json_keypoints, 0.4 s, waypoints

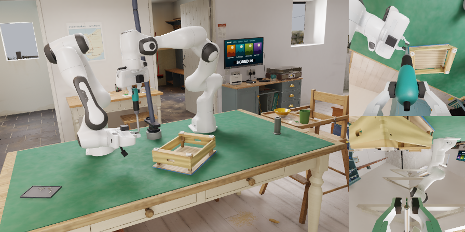R 388 -220 177, 0 100 -10, -100 0 0, 16. L 389 -208 399, 0 0 -100, -52 85 0, 35. Camera 1746 -580 650, -89 37 -27, 40 91 -6
{"right": {"points": [387.9, -339.2, 188.8, 406.1, -219.8, 177.3, 369.6, -219.8, 177.4]}, "left": {"points": [388.5, -208.9, 519.0, 374.6, -185.2, 399.0, 403.0, -231.7, 398.9]}}

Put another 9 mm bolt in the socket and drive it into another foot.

{"right": {"points": [388.6, -362.7, 191.7, 406.9, -243.3, 179.9, 370.4, -243.3, 179.3]}, "left": {"points": [383.1, -192.3, 523.8, 371.8, -172.8, 403.8, 395.0, -210.9, 403.8]}}
